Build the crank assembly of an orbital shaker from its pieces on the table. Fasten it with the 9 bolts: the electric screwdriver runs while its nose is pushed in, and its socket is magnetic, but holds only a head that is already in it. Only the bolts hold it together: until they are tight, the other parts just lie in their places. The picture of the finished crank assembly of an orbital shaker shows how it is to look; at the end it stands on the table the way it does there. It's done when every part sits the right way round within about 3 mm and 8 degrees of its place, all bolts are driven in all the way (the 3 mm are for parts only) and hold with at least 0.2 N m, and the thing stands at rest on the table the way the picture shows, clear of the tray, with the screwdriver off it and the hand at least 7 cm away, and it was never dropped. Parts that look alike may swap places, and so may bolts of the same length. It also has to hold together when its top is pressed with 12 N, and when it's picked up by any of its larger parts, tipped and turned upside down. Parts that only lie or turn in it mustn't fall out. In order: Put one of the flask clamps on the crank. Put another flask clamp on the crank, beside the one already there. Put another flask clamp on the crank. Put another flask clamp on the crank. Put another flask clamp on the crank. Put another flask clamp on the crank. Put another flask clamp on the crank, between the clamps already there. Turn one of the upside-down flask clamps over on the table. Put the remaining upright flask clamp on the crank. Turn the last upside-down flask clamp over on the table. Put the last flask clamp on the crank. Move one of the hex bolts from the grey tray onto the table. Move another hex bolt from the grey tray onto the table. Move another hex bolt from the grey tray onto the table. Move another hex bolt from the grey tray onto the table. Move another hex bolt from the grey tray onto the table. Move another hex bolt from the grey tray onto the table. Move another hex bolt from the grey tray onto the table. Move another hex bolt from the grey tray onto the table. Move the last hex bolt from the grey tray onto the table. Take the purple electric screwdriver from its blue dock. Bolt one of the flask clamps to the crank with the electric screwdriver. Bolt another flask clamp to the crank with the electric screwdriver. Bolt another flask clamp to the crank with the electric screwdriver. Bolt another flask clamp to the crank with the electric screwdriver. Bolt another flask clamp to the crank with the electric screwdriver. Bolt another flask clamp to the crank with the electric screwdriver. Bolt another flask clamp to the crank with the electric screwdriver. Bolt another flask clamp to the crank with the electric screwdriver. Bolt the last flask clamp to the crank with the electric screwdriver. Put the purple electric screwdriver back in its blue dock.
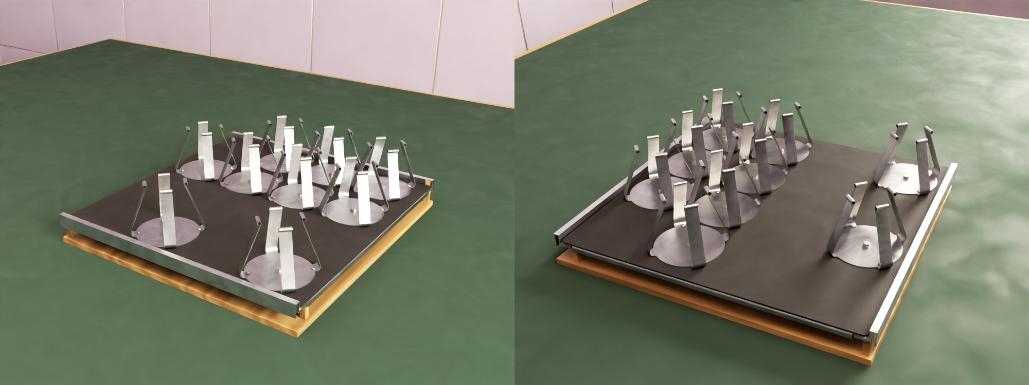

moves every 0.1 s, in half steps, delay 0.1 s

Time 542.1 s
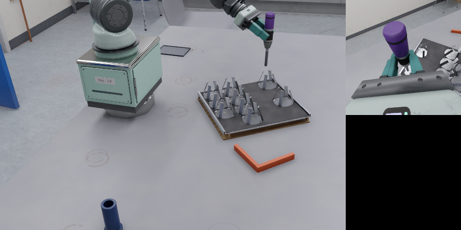C532 R578649614566556451441500420032e501546624

R466538607518494527500
R462540607518492527500
R460542605520492527500
R462540603518492527500
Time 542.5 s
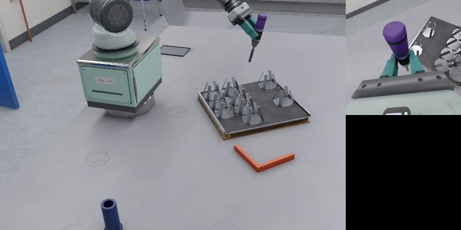C532 R571657635557573462445500417032e502548627

R462540607518492527500
R460540609518492527500
R460540607518494527500
R460538607516492529500
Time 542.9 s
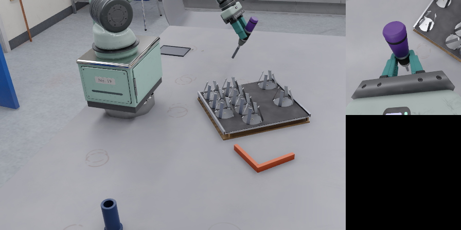C532 R564664654545585473449500414032e505552629

R460536605516492529500
R460536607516492529500
R460536605516494529500
R460536605516494529500
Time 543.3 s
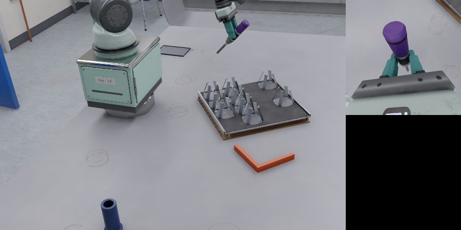C532 R554673679524596487454500411032e513564633

R460536605516492529500
R460536601514492527500
R463538591512494525500
R472538572510496519500
